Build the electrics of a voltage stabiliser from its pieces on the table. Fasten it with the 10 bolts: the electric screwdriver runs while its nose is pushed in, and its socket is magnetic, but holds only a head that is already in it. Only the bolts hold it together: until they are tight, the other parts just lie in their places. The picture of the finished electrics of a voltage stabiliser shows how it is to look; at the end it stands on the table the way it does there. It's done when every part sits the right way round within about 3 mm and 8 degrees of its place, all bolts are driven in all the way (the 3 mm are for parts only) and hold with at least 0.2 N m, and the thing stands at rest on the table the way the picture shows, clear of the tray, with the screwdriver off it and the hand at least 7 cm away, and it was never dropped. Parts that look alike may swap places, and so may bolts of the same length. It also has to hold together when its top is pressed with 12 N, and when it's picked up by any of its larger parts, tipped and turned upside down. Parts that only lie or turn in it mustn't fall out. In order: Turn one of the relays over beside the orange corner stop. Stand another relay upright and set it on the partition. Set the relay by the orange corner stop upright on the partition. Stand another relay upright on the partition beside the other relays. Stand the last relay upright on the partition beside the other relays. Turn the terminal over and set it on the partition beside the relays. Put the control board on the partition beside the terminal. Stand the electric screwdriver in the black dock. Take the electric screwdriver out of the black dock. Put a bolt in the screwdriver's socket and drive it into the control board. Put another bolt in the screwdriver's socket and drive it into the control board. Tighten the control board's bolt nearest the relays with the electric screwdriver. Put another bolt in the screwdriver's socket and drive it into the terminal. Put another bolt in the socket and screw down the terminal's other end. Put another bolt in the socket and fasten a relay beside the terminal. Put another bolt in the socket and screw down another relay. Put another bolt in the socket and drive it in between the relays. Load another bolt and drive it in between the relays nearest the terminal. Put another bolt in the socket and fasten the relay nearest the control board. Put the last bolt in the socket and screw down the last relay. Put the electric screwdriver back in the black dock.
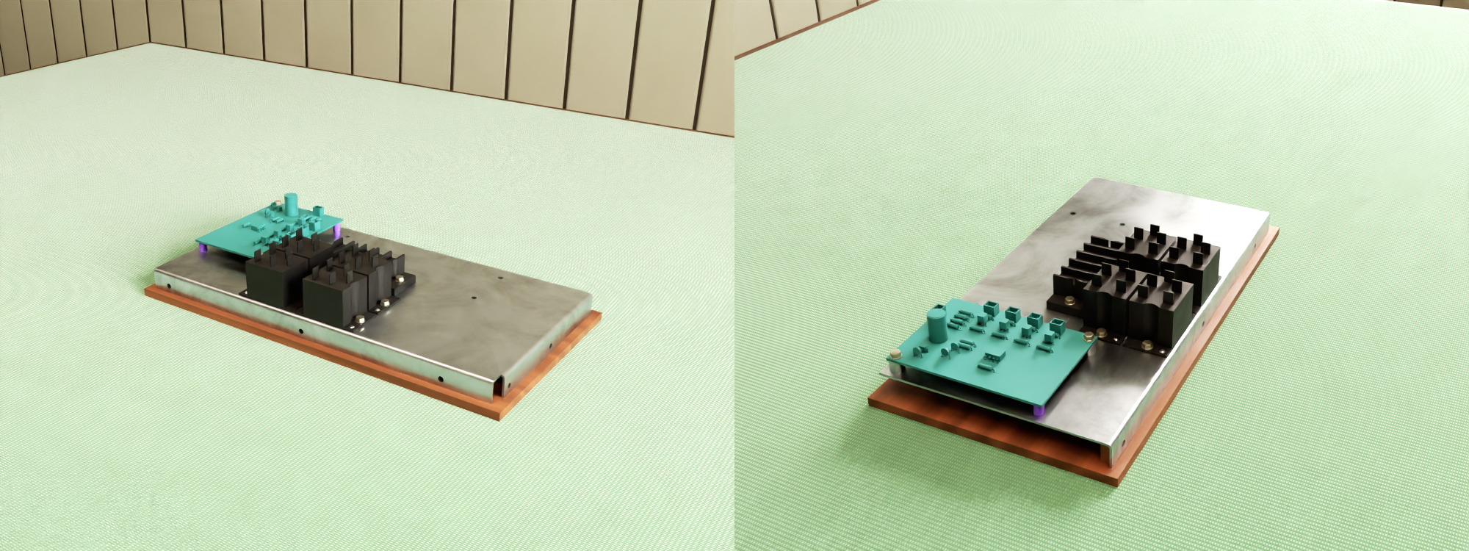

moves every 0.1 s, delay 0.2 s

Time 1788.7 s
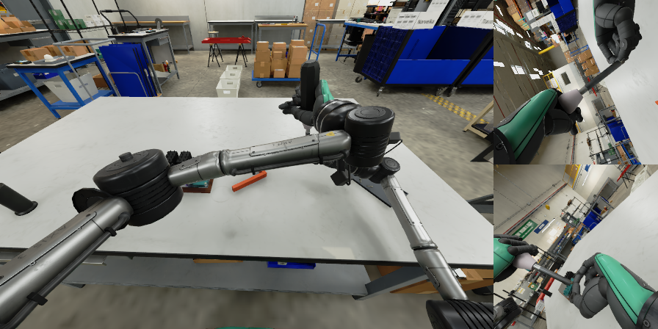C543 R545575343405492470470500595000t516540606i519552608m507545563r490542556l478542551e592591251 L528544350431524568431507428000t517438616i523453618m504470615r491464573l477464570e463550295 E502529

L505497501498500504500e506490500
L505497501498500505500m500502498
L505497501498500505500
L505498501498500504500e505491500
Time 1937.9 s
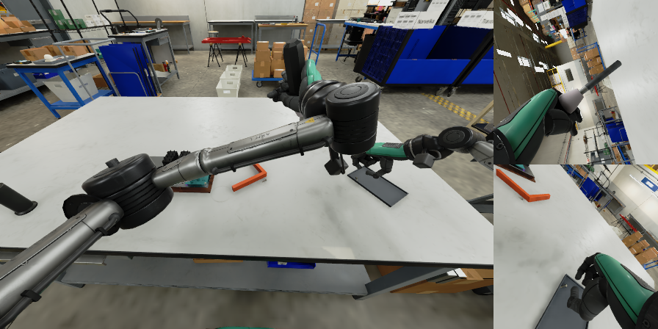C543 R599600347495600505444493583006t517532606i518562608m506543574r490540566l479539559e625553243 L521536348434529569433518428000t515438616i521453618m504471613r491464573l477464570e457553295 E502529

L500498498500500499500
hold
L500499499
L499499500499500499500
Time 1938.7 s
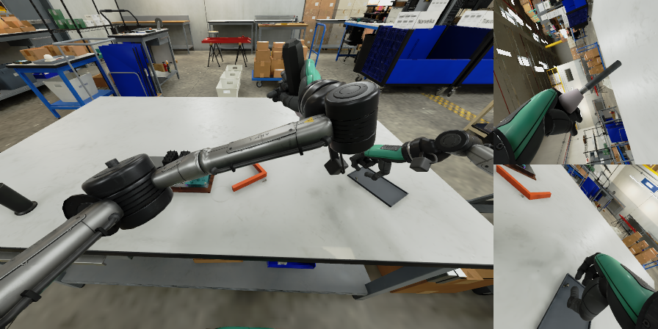C543 R599601347496600505444493583006t517532606i518562608m506543574r490540566l479539559e625554243 L520536348434529569433518428000t515438616i521453618m504471613r491464573l477464570e457553295 E502529

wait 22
R499502499
R497508498500501500500
R496512497500502500500 Lm499502499
R497512497
R498509498500501500500
R499507499 Lm500502498
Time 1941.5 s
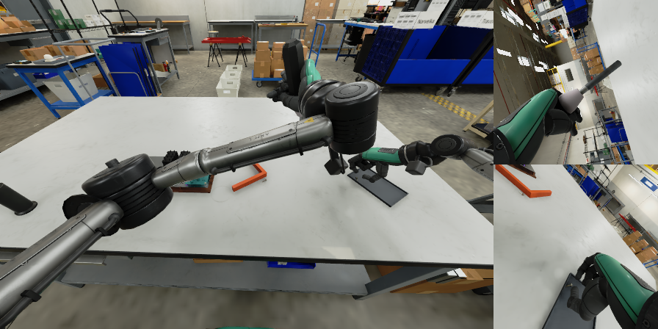C543 R598603346496600505445493583006t517532606i518562608m506543574r490540566l479539559e625554242 L520536348434529569433518428000t515438616i521453618m504471613r491464573l477464570e457553295 E502529

R499504499
Lt511487492
R500500499
hold
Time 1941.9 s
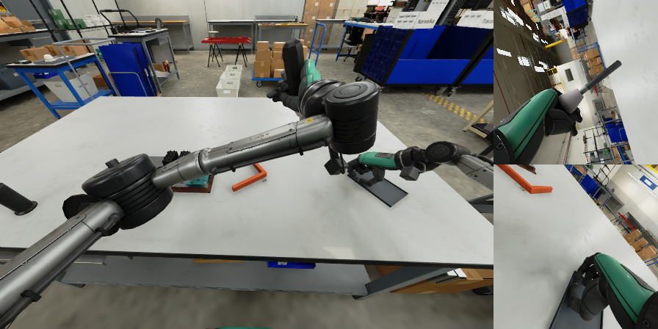C543 R598607346496600505446493584006t517532606i518562608m506543574r490540566l479539559e625555242 L520536348434529569433518428000t515438616i521453618m504472613r491464573l477464570e457553295 E502529

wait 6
R499500500 Lt512487491
R499501500
hold
R500501499t500505500i500495500
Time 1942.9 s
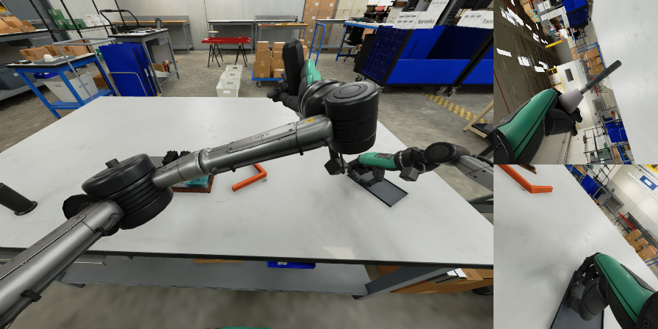C543 R598608346496600505446493584006t517532606i518562608m506543574r490540566l479539559e625555242 L520536348434529569433518428000t515438616i521453618m504472613r491464573l477464570e457553295 E502529

hold
Ri500495500
R500501500i501495500
Ri500495500
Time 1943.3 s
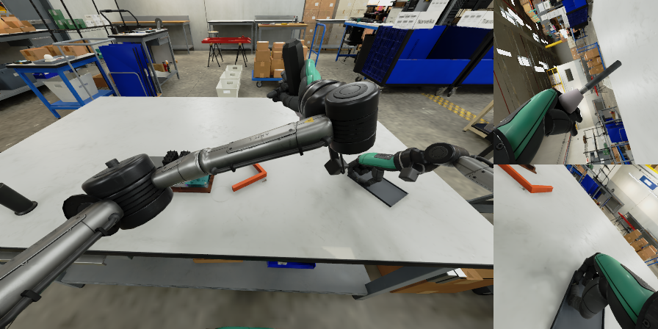C543 R598608346496600505446493584000t517536606i518559608m506543574r490540566l479539559e625555242 L520536348434529569433519428000t515438616i521453618m504472613r491464573l477464570e457553295 E502529

Rt500501500i500495500
Rt500502500i500496500
Rt500503500
Rt500504500i500498500
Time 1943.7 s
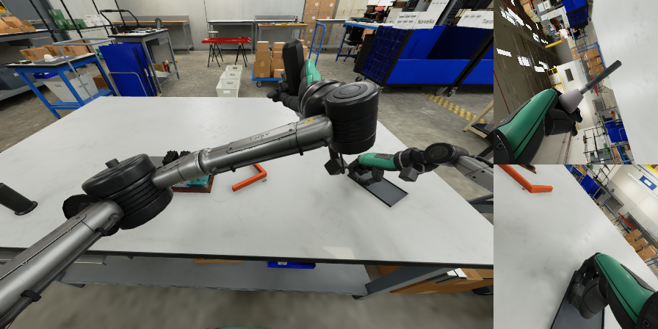C543 R598608346496600506446493584000t517538606i519553608m506543574r490540566l479539559e625555242 L520536348434529569433519428000t515438616i521453618m504472613r491464573l477464570e457553295 E502529

Rt500500499i500499499
Rt501501498i501497498m500500498r500500498l500500498
Rm500500497r500500497e496512498
R499501499t501502499m500500497l500500497
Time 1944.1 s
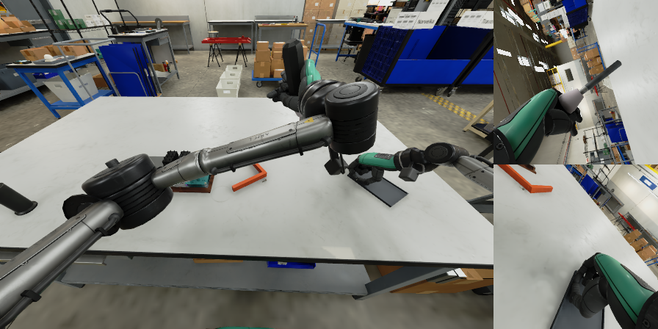C543 R598608346496600505446493584000t517539606i519553608m506543574r490540566l479539559e625555242 L520536348434529569433519428000t515438616i521453618m504472613r491464573l477464570e457553295 E502529

Rm500500497r500500497
Rt500502500m500500497l500501498 L500499499
Rr500501498
R499499499i500498500l500501499
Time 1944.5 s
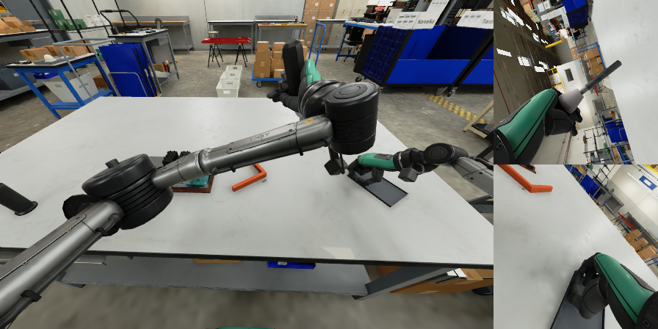C543 R598608346495600506446493584000t518539605i520552607m506543570r491540563l479539556e624559241 L520536348434529569433519428000t515438616i521453618m504472613r491464573l477464570e457553295 E502529

R499497499t500501500
R499495499m500500501
R499493499l500500501
Rm500500502r499500501
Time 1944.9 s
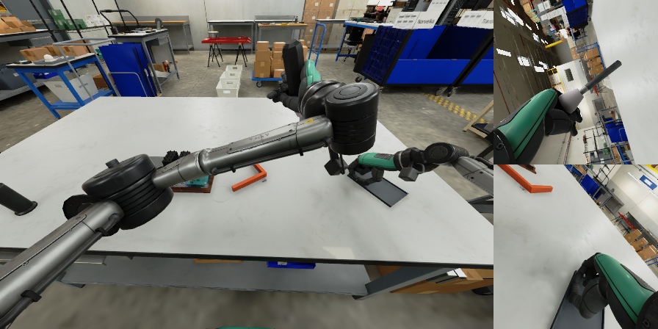C543 R598608346496600505446493584000t517539606i519552608m506543568r491541561l479540555e624558241 L520536348434529569433518428000t515438616i521453618m504472613r491464573l477464570e457553295 E502529

Rl500499501
hold
hold
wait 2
R500499499
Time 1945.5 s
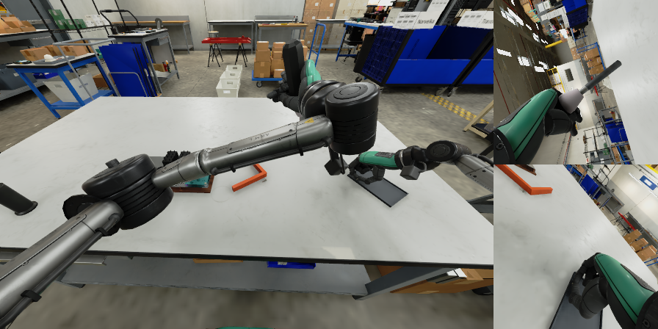C543 R598606346496600505446493584000t517539606i519552608m506543570r490540562l478540556e624558241 L521536348434529569433519428000t515438616i521453618m504472613r491464573l477464570e457553295 E502529

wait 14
R500498500500497500500
R501495501500490500500
R502494502499483499500
R504496503499481499500
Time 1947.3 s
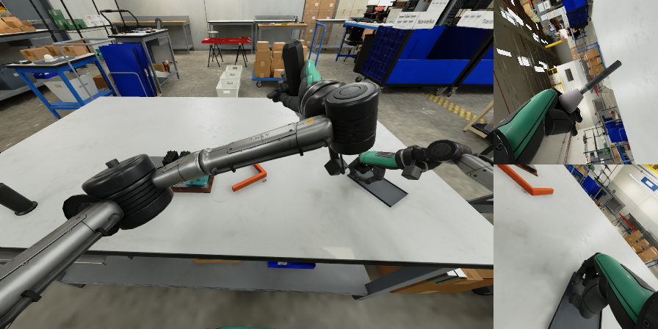C543 R598606346496600505444493582000t517539606i519552608m506543570r490540562l478540556e624558242 L521536348434529569433519428000t515438616i521453618m504472613r491464573l477464570e457553295 E502529

R504498503499481499500
R505499503499481499500
R505499503499481499500 Lm499502498
R505499503499482498500
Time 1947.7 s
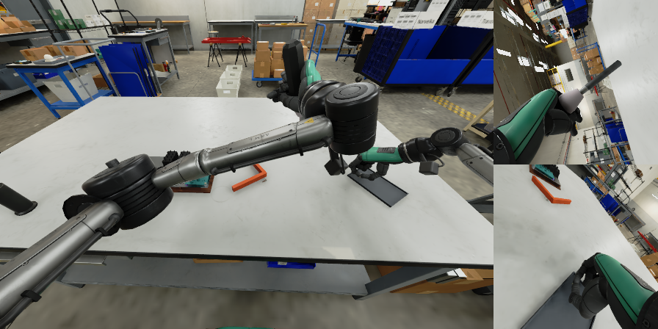C543 R599605347496600503426495567000t517539606i519552608m506543570r490540562l478540556e620560249 L521536348434529569433518428000t515438616i521453618m504472613r491464573l477464570e457553295 E502529

R504500503499482498500
R503503502500481498500
R502506501500484499500
R501508500
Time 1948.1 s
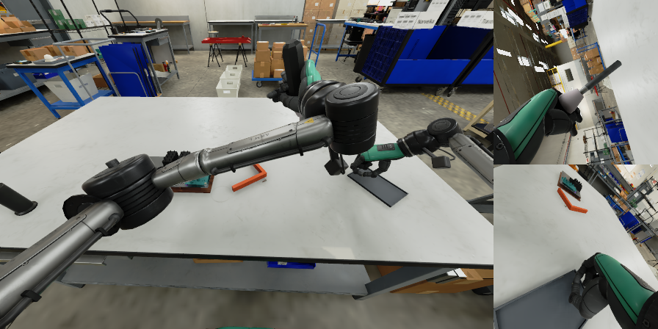C543 R602605348497600500409497541000t517539606i519552608m506543570r490540562l478540556e615560258 L521536348434529569433519428000t515438616i521453618m503472613r491464573l477464570e457553295 E502529

R500507500500497500500t500501500i500499499
Rt501500500i500499500
Rt500499500i500501500
Rt500498500i500502500
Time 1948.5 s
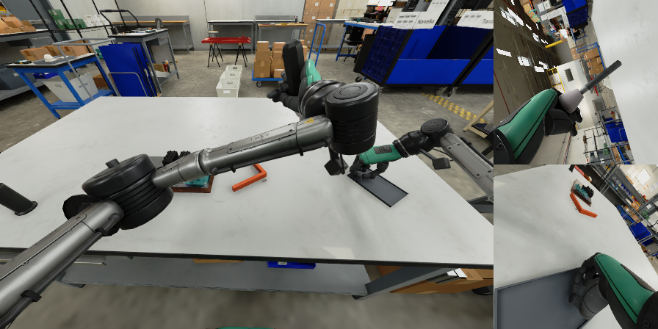C543 R602608348497600500405497530000t517539606i519552608m506543570r490540562l478540556e611560264 L521536348434529569433518428000t515438616i521453618m503472613r491464573l477464570e457553295 E502529

Rt500497500i500503500
R500500499t500497500i500504501
Rt500496500i499508500m500500501r500500501l500500501
Rt500498500i499508500m500500503r500500502l500500502
Ri498507500
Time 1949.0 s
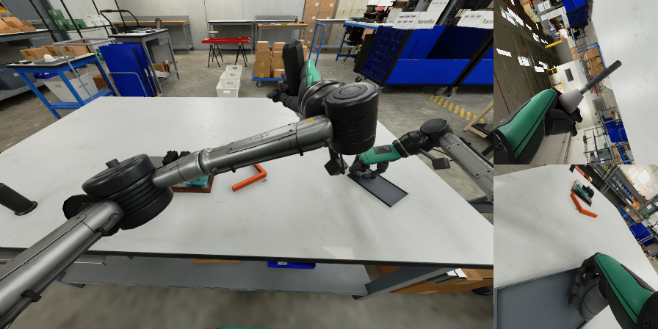C543 R602608348497600500405497530000t518536606i519554608m506543570r490540562l478540556e611560264 L521536348434529569433518428000t515438616i521453618m503472613r491464573l477464570e457553295 E502529

Ri498504500m500500502r500500502l501500502
R499498500m500500502r500500502 Lm500501499
R499496500t500501500i500499500m500501500r500500501l501500500
R500492500i500497500m500500498r500500499l500500499
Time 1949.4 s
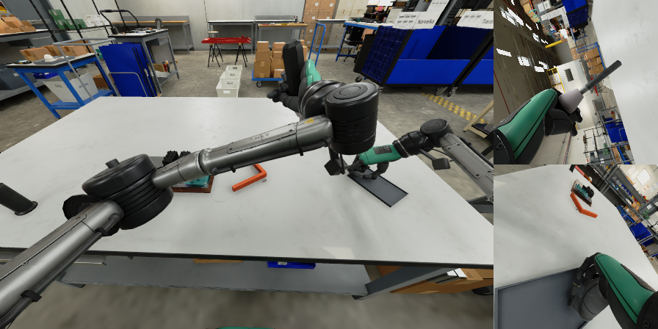C543 R602608348497600500405497530004t518534606i518562607m506543573r490540564l478539558e611560264 L521536348434529569433518428000t515438616i521453618m503472613r491464573l477464570e457553295 E502529

R500488500r500500498l500500498
R500489499m500500498
R500494499r500500499
hold
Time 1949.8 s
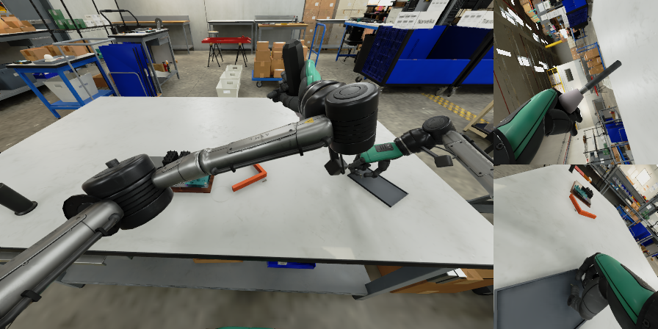C543 R602605348497600500405497530002t518535606i518560608m506543572r490540564l479539558e611560264 L520536348434529569433518428000t515438616i521453618m504471613r491464573l477464570e457553295 E502529

Rr500500499
Rt500499500m500500502r500500502l500500502
hold
Rm500500502
Rm500500502r500500501
Rl501500501
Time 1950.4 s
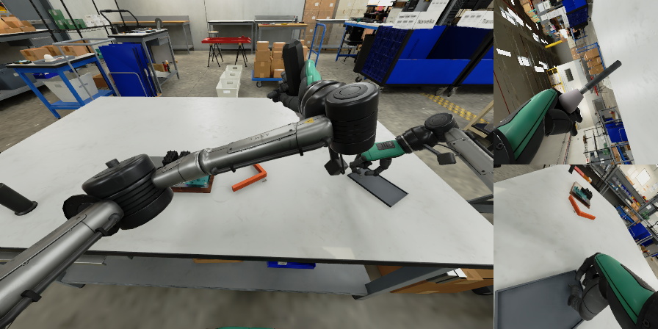C543 R602604348497600500405498530003t518534606i518560608m506543573r490540565l478539559e612559264 L521536348434529569433518428000t515438616i521453618m504471613r491464573l477464570e457553295 E502529

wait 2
R500499499500501500500t500498500i500502500
R500499499500507499500
R500499500500514499500
R500499499500518500500
R500498499500520500500
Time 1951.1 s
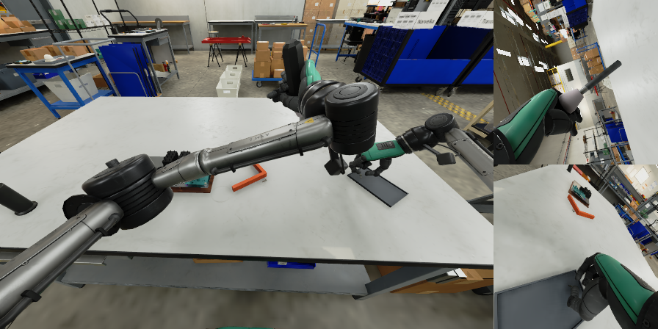C543 R602604348498600500406498534005t517533606i518561608m507543574r490540566l479539560e612559262 L521536348434529569433518428000t515438616i521453618m504471613r491464573l477464570e457553295 E502529

R501499499500520500500e513498480
R501499499500520500500
R500499499500519500500
R499499499500519500500
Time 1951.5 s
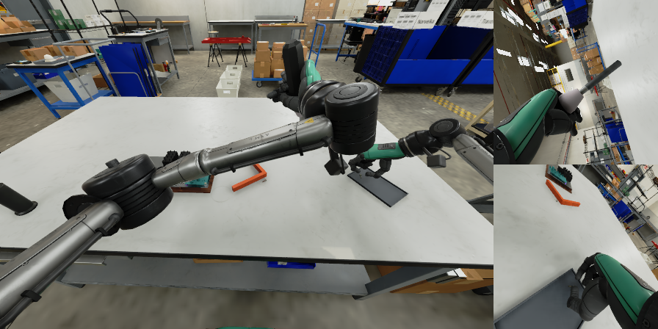C543 R602604348499600500419499558005t517532606i518562608m506543574r490540566l479539560e617560255 L520536348434529569433518428000t515438616i521453618m504471613r491464573l477464570e457553295 E502529

R500499499500519500500
R500499499500520500500
R499499499500520500500
R499499499500520500500
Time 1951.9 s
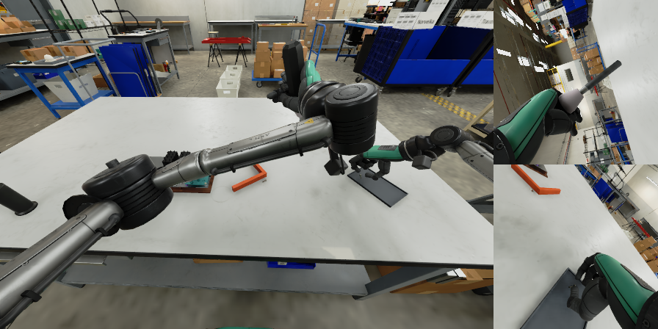C543 R602604348499600500438499579005t517532606i518562608m506543574r490540566l479539560e621559248 L521536348434529569433518428000t515438616i521453618m504471613r491464573l477464570e457553295 E502529

R500499499500519500500
R500499499500519500500
R500499499500520500500
R500499500500520500500
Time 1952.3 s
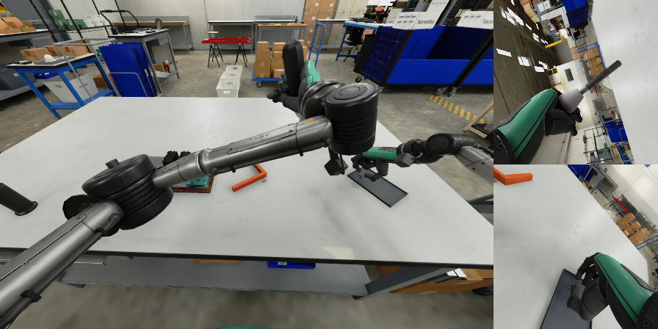C543 R602604348499600500463499593005t517532606i518562608m506543574r490540566l479539560e624557244 L520536348434529569433518428000t515438616i521453618m504471613r491464573l477464570e457553295 E502529

R500498500500520500500
R500499499499519500500
R500499499499519500500
R500499500500520499500
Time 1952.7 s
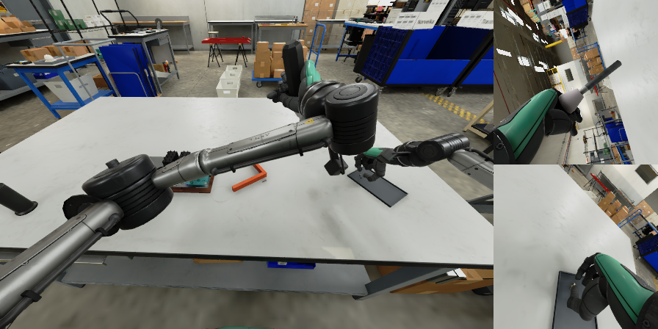C543 R602604348499600501492499600005t517532606i518562608m506543574r490540566l479539560e624556242 L520536348434529569433518428000t515438616i521453618m504471613r491464573l477464570e457553295 E502529

R500499500500520499500
R499499499499520500500
R499499498499519500500e496503507
R499499499500519500500
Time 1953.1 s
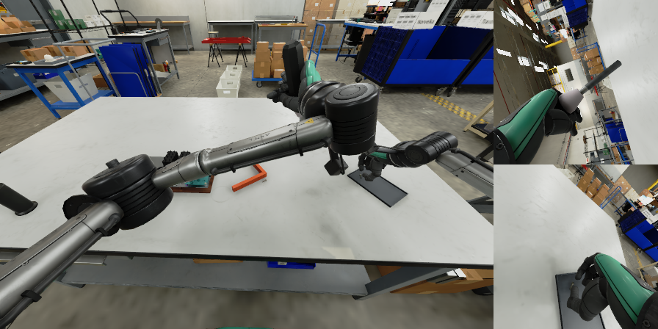C543 R602603349500600500520500598005t517532606i518562608m506543574r490540566l479539560e624558243 L521536348434529569433518428000t515438616i521453618m504471613r491464573l477464570e457553295 E502529

R500499499500520500500
R500500499499520500500
R499499500499519500500
R499499500500519500500
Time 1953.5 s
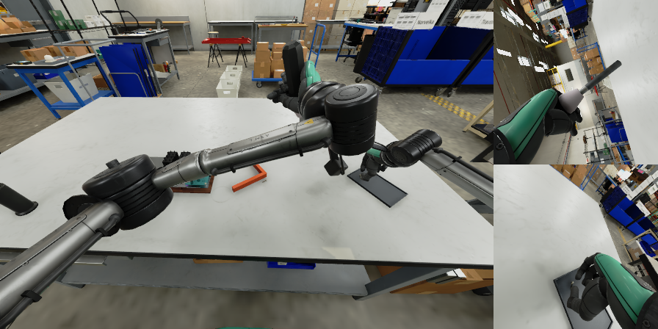C543 R602603348499600500547500588005t517532606i518562608m506543574r490540566l479539560e622560246 L521537348434529569433519428000t515438616i521453618m504471613r491464573l477464570e457553295 E502529

R500499499500520500500
R500499499500520500500
R500499499499519500500
R500500499499519500500
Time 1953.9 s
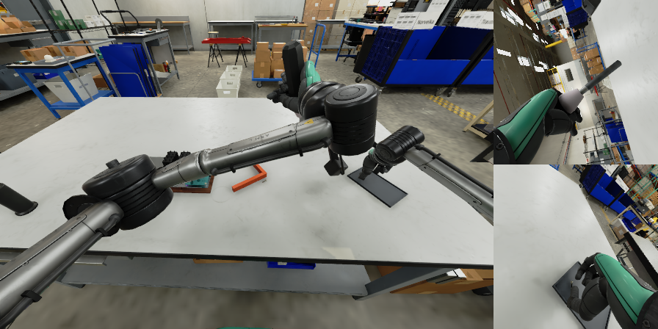C543 R602603348498600500570501571005t517532606i518562608m506543574r490540566l479539560e618563251 L521537348434529569433518428000t515438616i521453618m504471613r491464573l477464570e457553295 E502529

R500499499500519500500
R500499499500519499500
R500499499499520500500e489502516
R500499500499519500500
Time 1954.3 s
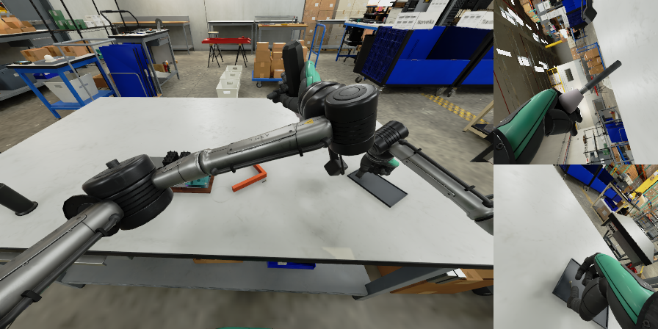C543 R602603348498600500586502552005t517532606i518562608m506543574r490540566l479539560e613566256 L521537348434529569433518428000t515438616i521453618m504471613r491464573l477464570e457553295 E502529

R500496497499514500500
R501493494500509500500
R501493494 Lm500501500
hold
